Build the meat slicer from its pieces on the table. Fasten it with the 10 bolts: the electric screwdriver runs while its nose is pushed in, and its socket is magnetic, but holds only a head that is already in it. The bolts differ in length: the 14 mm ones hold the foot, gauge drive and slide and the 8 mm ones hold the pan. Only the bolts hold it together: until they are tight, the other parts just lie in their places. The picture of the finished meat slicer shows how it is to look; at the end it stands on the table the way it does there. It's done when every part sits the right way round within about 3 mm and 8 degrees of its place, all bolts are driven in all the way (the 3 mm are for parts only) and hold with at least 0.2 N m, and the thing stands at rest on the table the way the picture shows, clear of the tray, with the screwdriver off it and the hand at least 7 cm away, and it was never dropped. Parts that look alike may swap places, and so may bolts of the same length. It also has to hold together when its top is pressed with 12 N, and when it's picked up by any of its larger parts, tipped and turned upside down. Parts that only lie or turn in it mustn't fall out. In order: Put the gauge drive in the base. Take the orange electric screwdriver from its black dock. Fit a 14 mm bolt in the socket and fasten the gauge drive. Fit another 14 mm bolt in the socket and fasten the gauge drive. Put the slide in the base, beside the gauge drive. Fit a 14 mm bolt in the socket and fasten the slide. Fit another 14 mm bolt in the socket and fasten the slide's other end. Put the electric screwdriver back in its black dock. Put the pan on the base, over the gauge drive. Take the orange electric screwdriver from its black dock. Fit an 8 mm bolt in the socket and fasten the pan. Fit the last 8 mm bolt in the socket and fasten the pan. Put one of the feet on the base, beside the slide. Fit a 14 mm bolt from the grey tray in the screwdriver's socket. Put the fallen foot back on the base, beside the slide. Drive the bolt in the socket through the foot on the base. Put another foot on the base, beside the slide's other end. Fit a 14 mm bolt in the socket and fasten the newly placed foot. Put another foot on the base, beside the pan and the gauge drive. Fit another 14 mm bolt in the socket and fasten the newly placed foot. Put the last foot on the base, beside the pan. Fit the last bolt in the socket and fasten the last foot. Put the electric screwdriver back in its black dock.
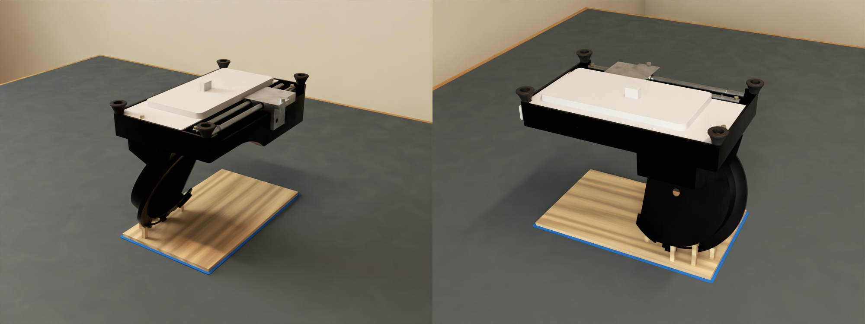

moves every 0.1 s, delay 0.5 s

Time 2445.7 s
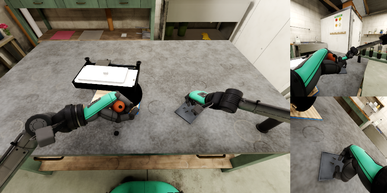C551 R556625333498600505467495594009t517526607i518558608m506543574r490540566l479539559e622550250 L496579293580559489452552429000t536437603i520464570m506466569r491468564l478468559e400590215

R500500499t500501499 L535529478507511513500
Rt500501498i500497498m500500499 L535528478507511513500
Rt500503497i501495497m500500497r500500497l500500497 L533527479508511513500
Rt500505498i501494497m500500497l501500497 L532526479508511513500r500488490
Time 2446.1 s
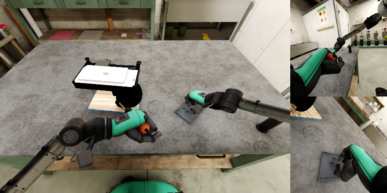C551 R556625333498600505467495594002t517533607i519557608m506543574r490540566l479539559e622550250 L512595281564575483430547447000t536437603i520464570m506465569r491468564l478468559e405594222

Rt500503499i500497499m500500497r500500497 L531524480507510512500l500492489
Rt500499502i499504502m500500502r500500502l500500502 L524518485506507509500
Rm500500502l500500502 L516511490504505506500
Rm500500502 L508505495
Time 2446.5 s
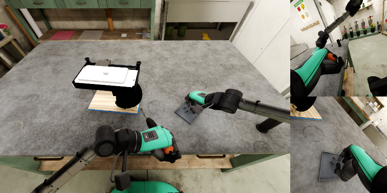C551 R556625332498600504467495594000t518536605i519554606m506543573r490540565l478539559e622550250 L526608271546587482414538465000t536437603i520464570m506465569r490468564l478468560e416600229

Rm500500502r500500502l500500501
Rl500500501 L500499500501500500500
hold
Li502490486
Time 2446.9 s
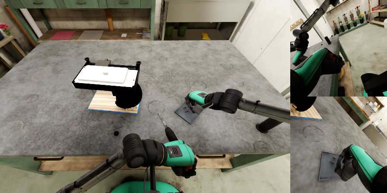C551 R556625333498600504467495594000t518538605i519554607m506543572r491540564l479539558e622550250 L535617265532593485407528477000t536437603i519464570m506465569r490468564l478468560e424602233

Lm499490491
L500498500502500500500r501488490
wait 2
Lm500491490
hold
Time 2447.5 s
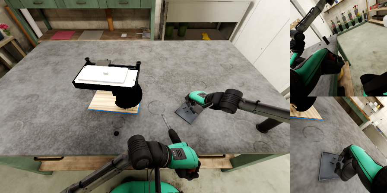C551 R556625333498600505467495594000t518537606i519556607m506543574r491540566l479539559e622550250 L537618264531594485406527479000t536437603i520464570m506465569r490468564l478468560e426603233

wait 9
Lr500488489
Lm500491490
hold
Ll500492488
R499501500
R497506498
R495511497 Ll500492489
R495514497
R495514498501499500500
R497511499
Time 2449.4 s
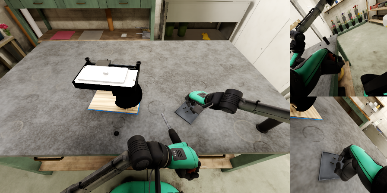C551 R556625333498600505467495594000t518537606i519556607m506543574r491540566l479539559e622550250 L537618264531594486406528479000t536437603i520464570m505465569r491468564l478468559e426603233

R499506500 Lr500488490
hold
hold
hold
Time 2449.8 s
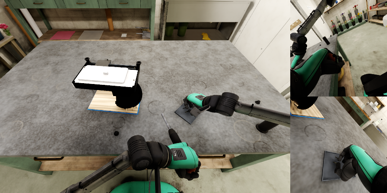C551 R555629332498600504467495594000t518537606i519556607m506543574r491540566l479539559e621552251 L537618264531594486406528479000t536437603i520464570m505465569r491468563l478468559e426603233

hold
hold
hold
R500500500
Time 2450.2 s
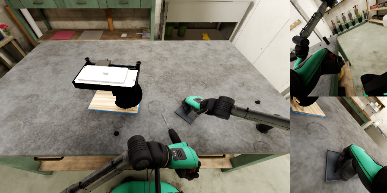C551 R554633332498600505466494594000t518537606i519556607m506543574r491540566l479539559e620554251 L537618264531594486406528479000t536437603i520464570m506465570r490468563l478468559e426603233

Lm500490491r499488490
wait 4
R500501500 Ll501492489
R500502500
R500502499 Lr500488491
R500502499
hold
Rt500504501i501496501
hold
Ri501495500
Rt500499500i500500499
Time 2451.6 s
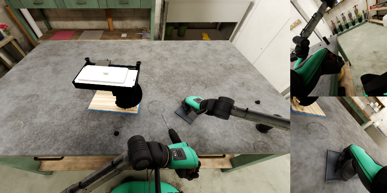C551 R554633332498600506466494594000t518537606i519557607m506543574r491540566l479539559e620554251 L537618264531594486406528479000t536437603i520464570m506465570r490468564l478468559e426603233

Rt500502498i500498498m500500498r499500498l500500499 Lm500491490r501488490
R501502500t501503498i500497498m500500497r500500497l500500497
Rm500500497r500500497l501500497
Rm500500497r500500497
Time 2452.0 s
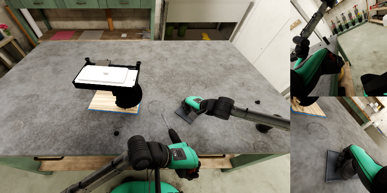C551 R554633332498600506466494594000t518540606i519554608m506543575r491540566l479539559e620554251 L537618264531594486406528479000t536437603i520464570m506465570r491468564l478468559e426603233

Rm500500497r500500497l501501498
Rm500500497r500500497l500500498 Lr500488490
Rm500500497r500500497l500500498
Rm500500497l500500498 Ll500492490
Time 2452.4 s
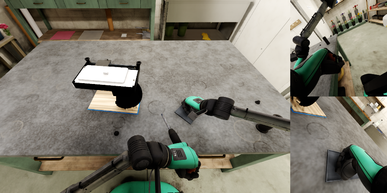C551 R554633332498600506466494594000t518540606i519553607m507543572r490540564l479539557e620554251 L537618264531594486406528479000t536437603i520464570m506465569r491468564l478468559e426603233

Rm500500497r500501498l500501498
Rm500501498
Rt500502499m500501498l500501499
Rr499501499
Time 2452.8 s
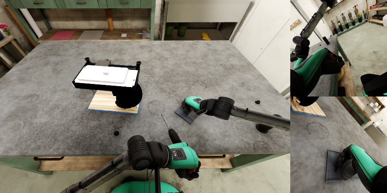C551 R554633332498600505466494594000t518540606i519553607m507543569r490540561l479540555e620554251 L537618264531594486406528479000t536437603i520464570m506465569r491468564l478468559e426603233

Re497521487
Rr500501499
Rt500503499r500501499
Li501490486
Lm499491490
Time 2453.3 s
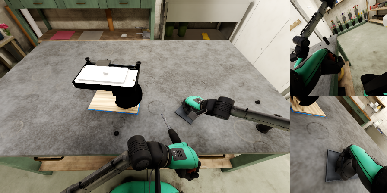C551 R554633332498600505466494594000t518540606i519553607m507544565r491541558l479541553e620554251 L537618264531594486406528479000t536437603i520464570m506465569r491468564l478468559e426603233

hold
hold
hold
hold
